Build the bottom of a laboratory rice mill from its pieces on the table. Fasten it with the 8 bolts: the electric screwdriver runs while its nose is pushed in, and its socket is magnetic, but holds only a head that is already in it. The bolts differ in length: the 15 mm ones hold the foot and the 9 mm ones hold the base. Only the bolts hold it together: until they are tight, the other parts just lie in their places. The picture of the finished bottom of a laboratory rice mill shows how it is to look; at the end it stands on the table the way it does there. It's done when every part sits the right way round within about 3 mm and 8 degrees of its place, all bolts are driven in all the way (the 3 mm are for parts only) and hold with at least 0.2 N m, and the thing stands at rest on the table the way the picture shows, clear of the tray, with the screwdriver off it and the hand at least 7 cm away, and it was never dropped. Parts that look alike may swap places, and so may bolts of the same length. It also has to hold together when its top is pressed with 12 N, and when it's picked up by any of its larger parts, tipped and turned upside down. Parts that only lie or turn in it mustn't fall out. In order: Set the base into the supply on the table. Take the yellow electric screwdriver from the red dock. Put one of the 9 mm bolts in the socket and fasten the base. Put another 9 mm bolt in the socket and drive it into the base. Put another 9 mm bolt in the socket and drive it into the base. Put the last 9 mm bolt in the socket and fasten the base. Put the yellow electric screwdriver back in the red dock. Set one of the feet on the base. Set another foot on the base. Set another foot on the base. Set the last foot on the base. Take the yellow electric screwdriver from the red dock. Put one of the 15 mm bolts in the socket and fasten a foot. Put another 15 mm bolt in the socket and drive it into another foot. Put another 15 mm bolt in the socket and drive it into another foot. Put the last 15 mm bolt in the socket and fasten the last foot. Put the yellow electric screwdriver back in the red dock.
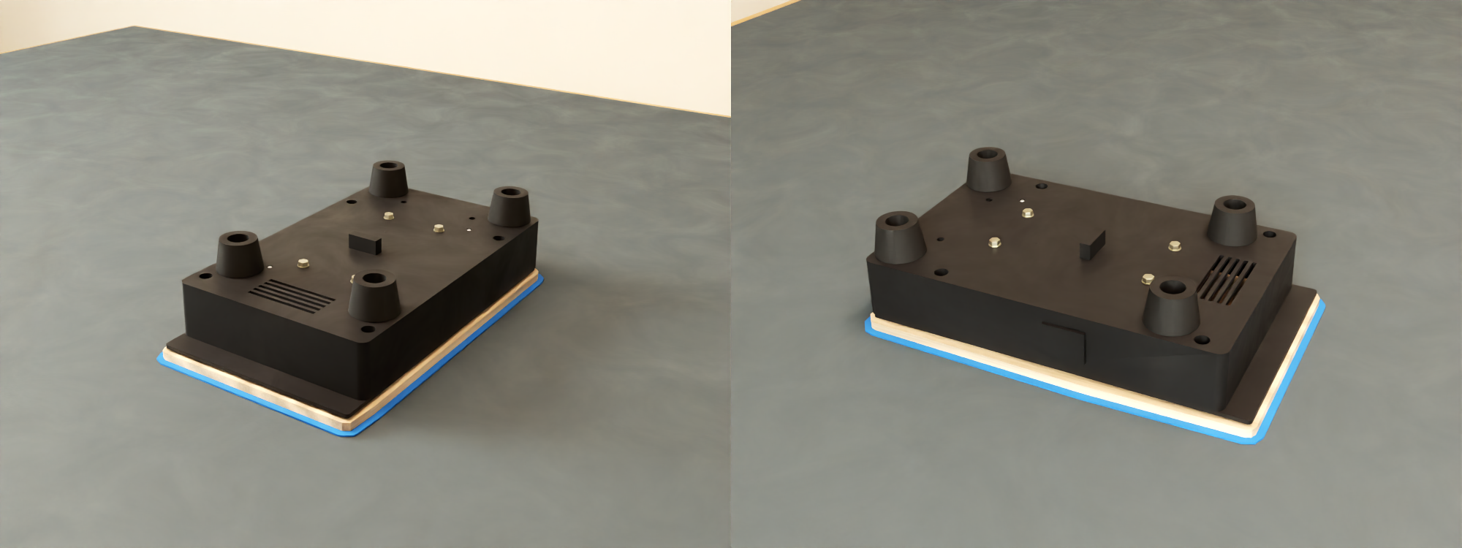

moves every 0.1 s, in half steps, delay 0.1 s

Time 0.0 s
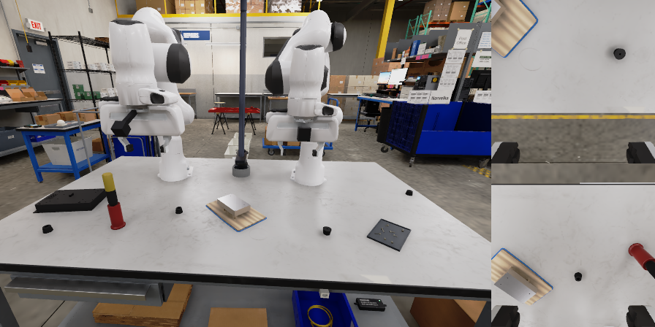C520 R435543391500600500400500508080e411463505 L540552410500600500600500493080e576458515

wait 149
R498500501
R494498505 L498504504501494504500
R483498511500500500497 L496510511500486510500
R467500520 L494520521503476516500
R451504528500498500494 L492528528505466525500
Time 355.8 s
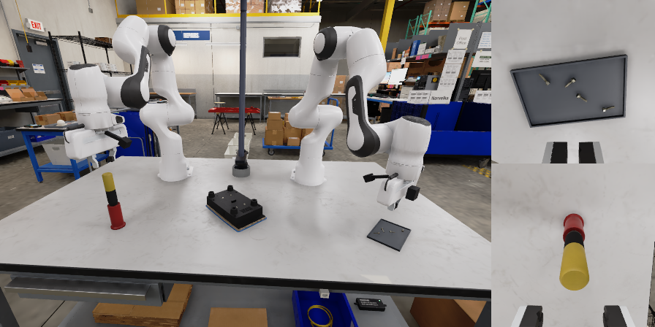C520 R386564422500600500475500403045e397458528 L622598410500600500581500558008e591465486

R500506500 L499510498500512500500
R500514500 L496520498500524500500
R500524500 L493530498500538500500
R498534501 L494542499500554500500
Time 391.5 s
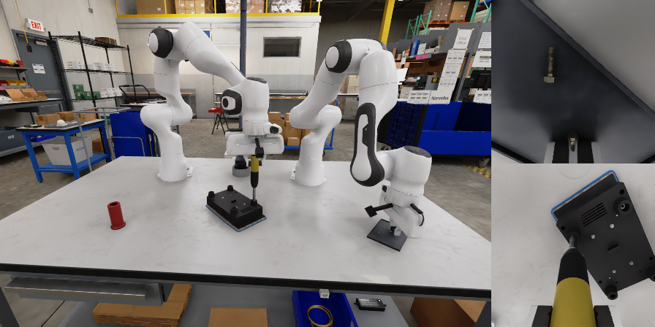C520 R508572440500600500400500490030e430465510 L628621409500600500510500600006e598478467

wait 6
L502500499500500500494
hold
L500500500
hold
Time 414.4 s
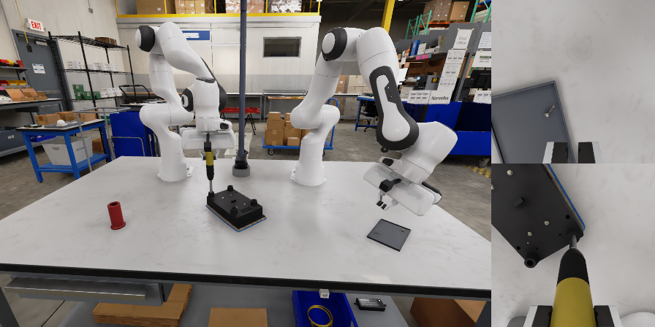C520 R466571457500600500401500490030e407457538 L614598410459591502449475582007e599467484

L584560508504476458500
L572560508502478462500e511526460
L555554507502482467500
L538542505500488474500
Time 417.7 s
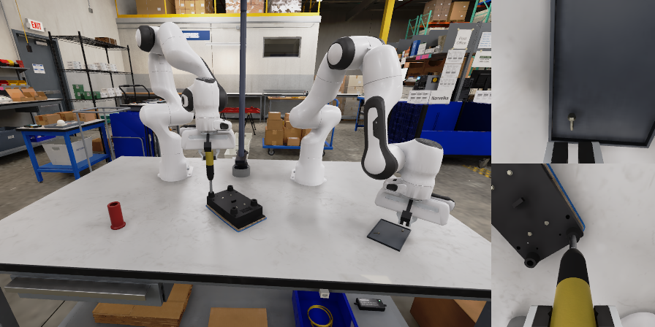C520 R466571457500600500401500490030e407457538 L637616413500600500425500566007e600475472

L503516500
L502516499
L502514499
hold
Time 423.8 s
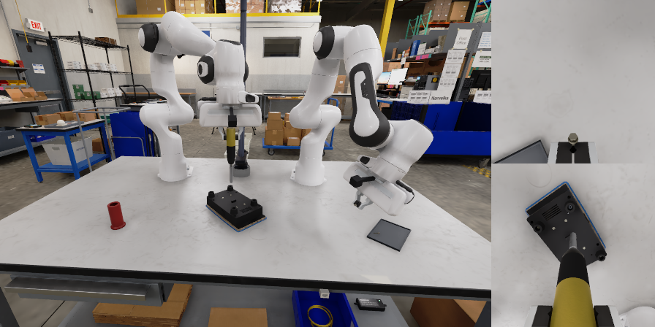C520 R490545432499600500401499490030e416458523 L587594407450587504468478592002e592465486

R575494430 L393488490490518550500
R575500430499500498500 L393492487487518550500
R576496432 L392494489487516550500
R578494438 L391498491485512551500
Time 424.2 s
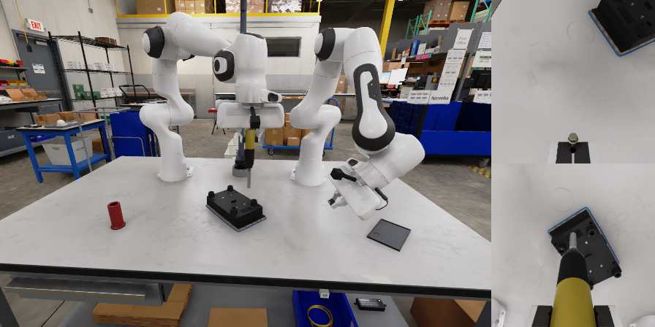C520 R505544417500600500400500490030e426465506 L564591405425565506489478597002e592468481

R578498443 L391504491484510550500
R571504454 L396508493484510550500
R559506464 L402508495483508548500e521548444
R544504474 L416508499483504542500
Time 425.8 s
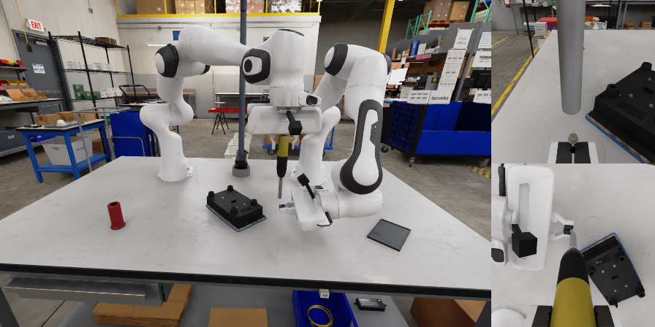C520 R526545403500600500400500490030e441482488 L526594403401513508508500600002e596485460

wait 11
R501504502
R503510503
R503518503
R503520500
R500516500
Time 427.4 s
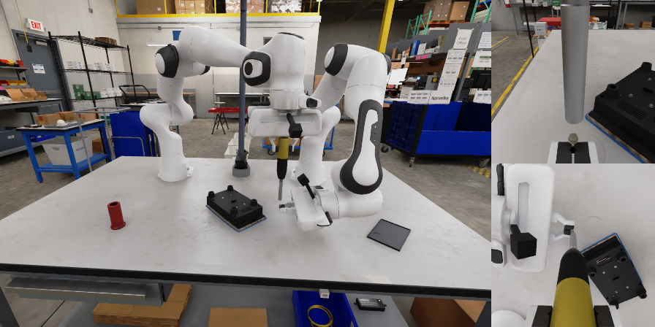C520 R526547404500600500400500490030e442482488 L526594403401513508508500600002e596485460

R500512500
R500506500
R502506499
hold
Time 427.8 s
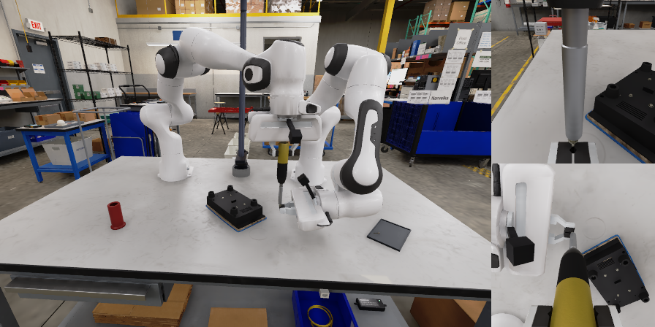C520 R526551404500600500400500490030e442483488 L526594403401513508508500600002e596485460

R500502500500496500500
R500502500500464500500
R501502502500426500500
R500502500500406500500
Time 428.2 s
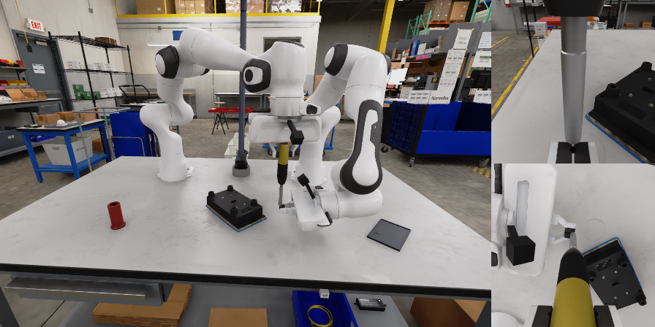C520 R527551404500600500402500480030e442483487 L526594403401513508508500600002e596485460

R501502502500402500500
R500502500502402499500 L500500500500500503500
R501502502502402499500
R501502502502402499500 L502500499500500500500
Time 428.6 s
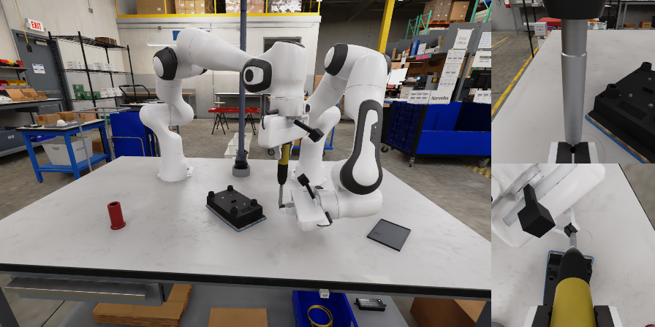C520 R527551403500600499440499420030e440483485 L526594404401513508508500600001e596485460

R501498502500406500500
R501500502502440499500
R498500501502482499500
R498500501502534499500
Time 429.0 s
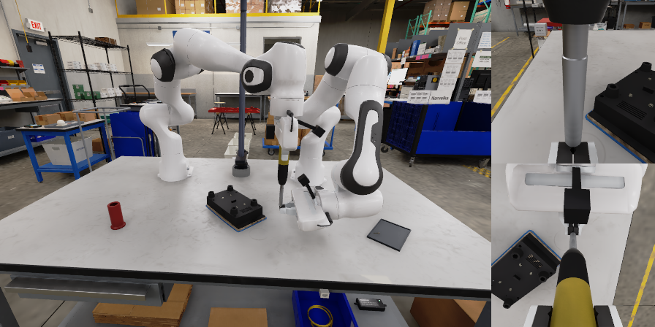C520 R527552403500600499498499400030e438484484 L527594403401513508508500600001e597485460

R498500501503576500500
R500500500503596500500
R501500502503598500500
R500498503502596499500
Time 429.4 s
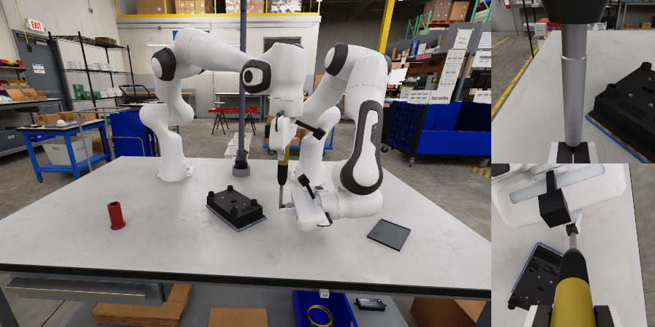C520 R527552403500600499455499411030e439483485 L526594403401513508508500600001e596486460

R500498503502596499500
R500498500501598502500
R502500499503594500500
R502500499502560499500
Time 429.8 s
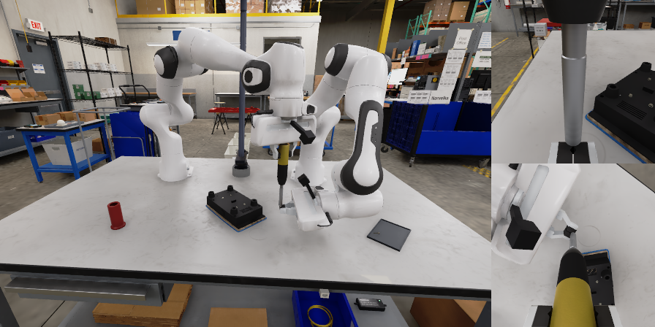C520 R527552404500600499407500464030e441483487 L527594403401513508508500600001e597485460

R502500499500522500500
hold
R500502500500500500500
R500502500
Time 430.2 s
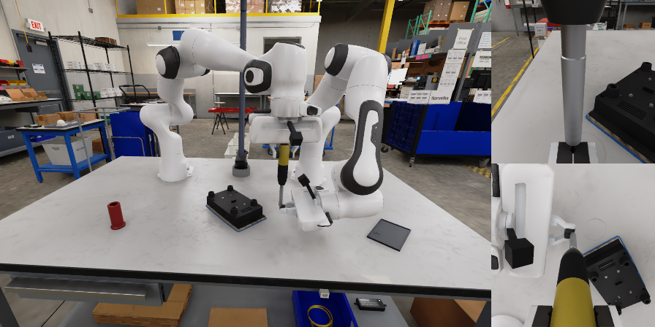C520 R527552403500600499400500490030e442483487 L527594403401513508508500600001e597486460

L498498501
hold
hold
hold
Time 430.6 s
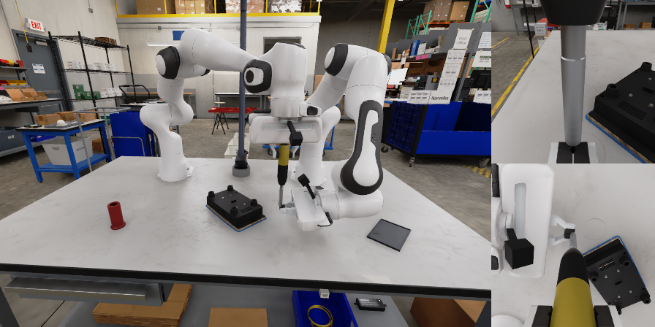C520 R527552403500600500400500490030e443483487 L526594403401513508508500600001e597485460

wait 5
L500500500500500500515
L500500500500500500507
hold
hold
hold
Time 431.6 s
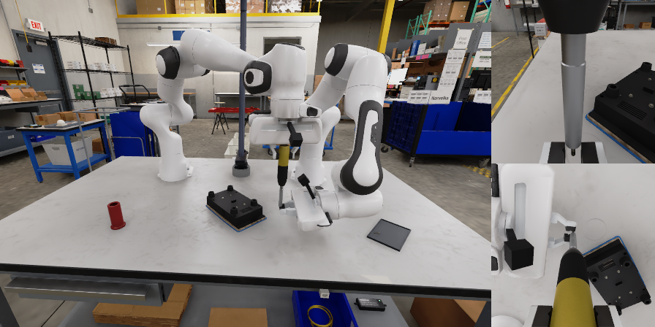C520 R527552404500600500400500490030e442483487 L526594403401513508508500600010e596485460

L500500500500500500497
R500496500
R500494500
R500488500
R497480500
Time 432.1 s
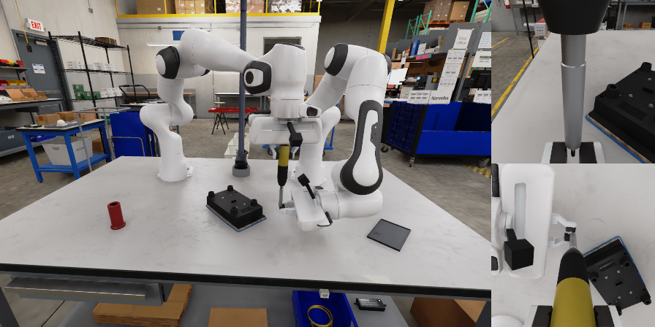C520 R527552404500600500400500490030e442483488 L526594403401513508508500600009e596485460

R496472501
R488466510 L500502500500500500505
R478468524 L499500498
R463468543 L503498497500502500500
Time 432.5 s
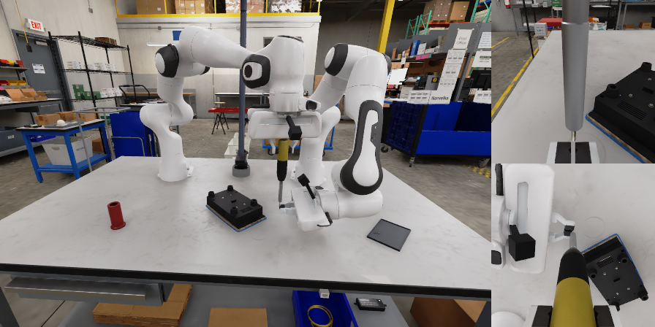C520 R526548404500600499400500490030e441481489 L526594403401513508508500600005e596485460

R455470561 L510494500500506500500
R447478577 L518490500500510500500
R447488586 L526488500499514498500
R443492588 L529486497499516498500
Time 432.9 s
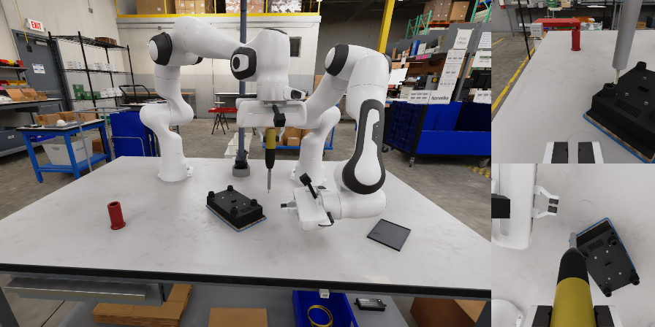C520 R517542416501600499400501490030e432470500 L528593403402513512512500599007e597485460

R441492588 L529484497500518500500
R442496587 L527486498501516502500
R445504587 L524490498501512502500
R446510589 L517492499501508502500
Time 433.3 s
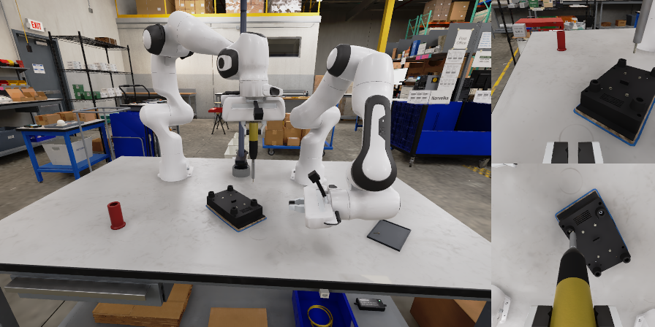C520 R505541435501600499400501490030e421460517 L534590403404513523524500597007e599486460

R448512590 L511494501500506500500
R449518589 L507498502
R452528586
R457540580
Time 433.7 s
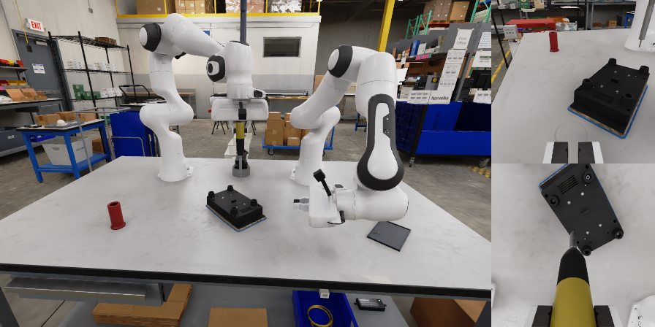C520 R494544454501600499400501490030e411457534 L537589403405513528528500596007e599486460

R462550570
R469554554
R477552538
R485540523
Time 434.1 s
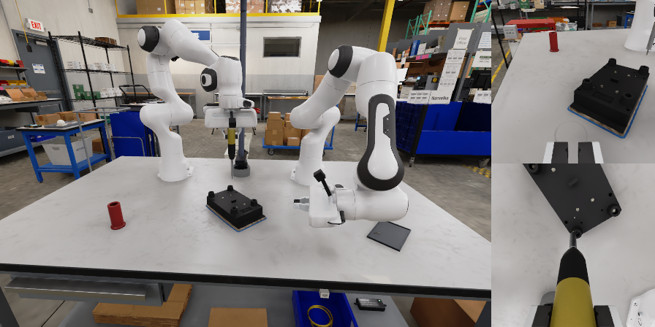C520 R486555469501600499400501490030e405458545 L537589403405513528528500596007e599486460

R495524512
R498510504
hold
hold
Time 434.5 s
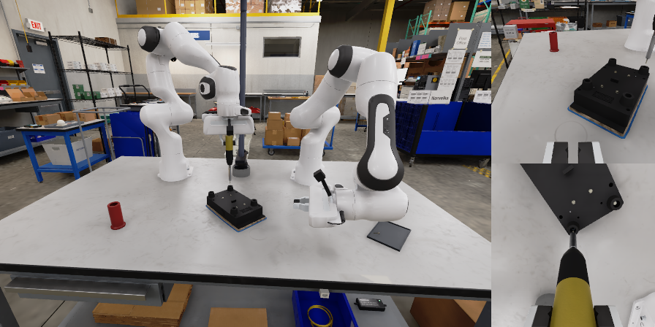C520 R484561472500600499400500490030e405458545 L537589403405513528528500596007e599486460

hold
hold
hold
hold
hold
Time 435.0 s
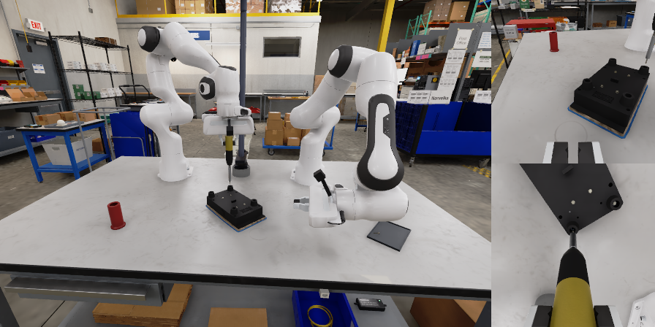C520 R484561472500600500400500490030e405458545 L537589403405513528528500596007e599486460

hold
hold
hold
hold
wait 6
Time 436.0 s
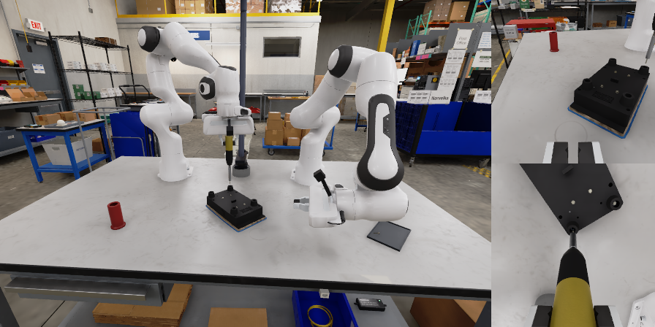C520 R484561472500600500400500490030e405458545 L537589403405513528528500596007e599486460

hold
R501504502
R503510500
R503514500
R502512499
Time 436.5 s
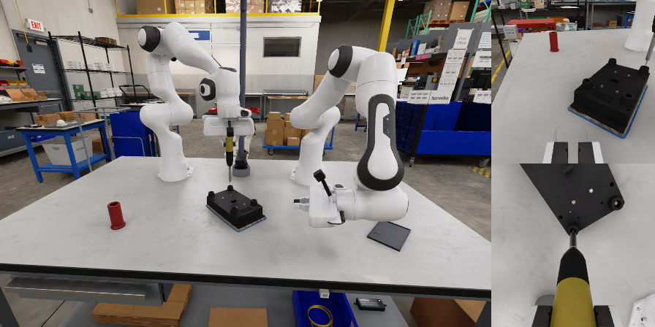C520 R484563472500600500400500490030e406458544 L537589403405513528528500596007e599486460

R500512500
R498514501
R500514500
R500514500
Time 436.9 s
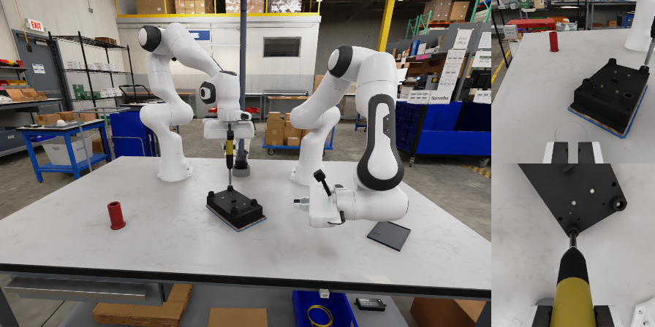C520 R484566472500600500400500490030e407457543 L537589403405513528528500596007e599486460

R500516500
R500516500
R500514500
R500514500
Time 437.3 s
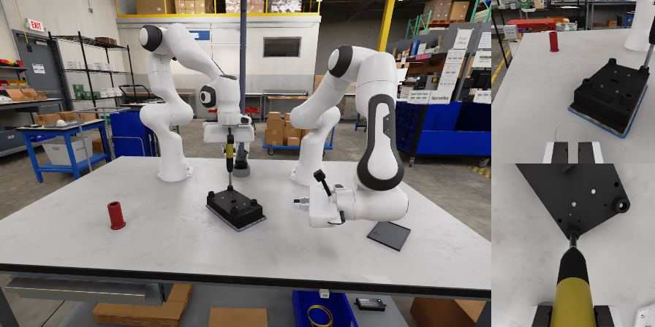C520 R484569472500600500400500490030e409457541 L537589403405513528528500596007e599486460

R500516500
R500510500
hold
R498508501
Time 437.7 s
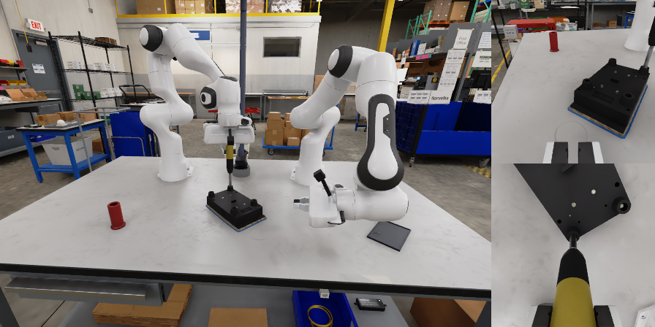C520 R484570472500600500400500490030e409457540 L537589403405513528528500596007e599486460

hold
hold
hold
hold
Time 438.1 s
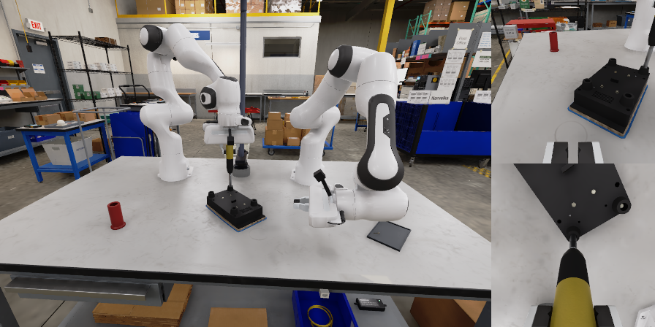C520 R484570472500600500400500490030e409457540 L537589403405513528528500596007e599486460

hold
hold
R500508500
R500510500
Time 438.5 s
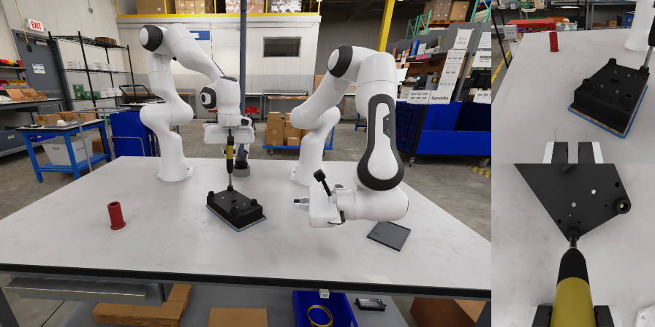C520 R484570472500600500400500490030e409457540 L537589403405513528528500596007e599486460

hold
R498508501
hold
hold
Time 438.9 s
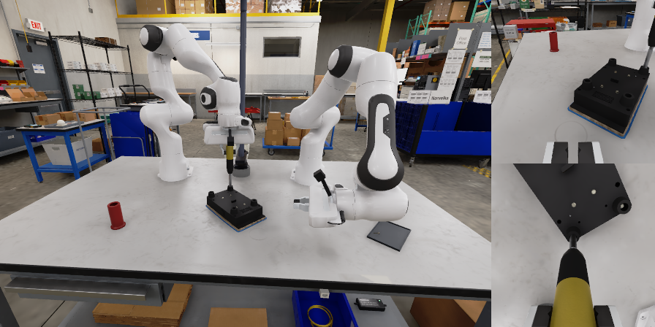C520 R484571472500600500400500490030e410457539 L537589403405513528528500596007e599486460

hold
R498510501
hold
hold
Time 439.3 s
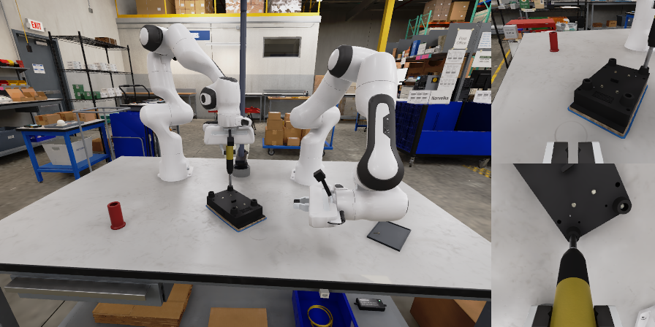C520 R484571472500600500400500490030e410457539 L537589403405513528528500596007e599486460

hold
hold
hold
R500510500
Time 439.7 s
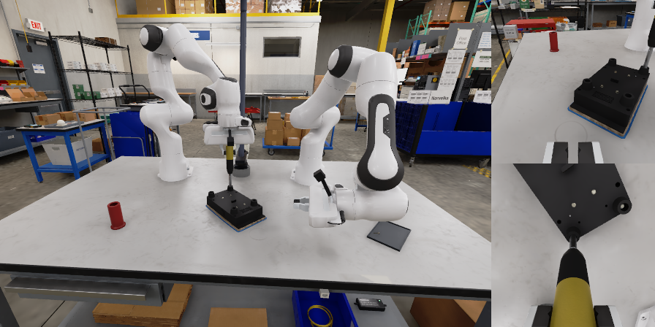C520 R484571472500600500400500490030e410457539 L537589403405513528528500596007e599486460

hold
hold
R498508501
hold
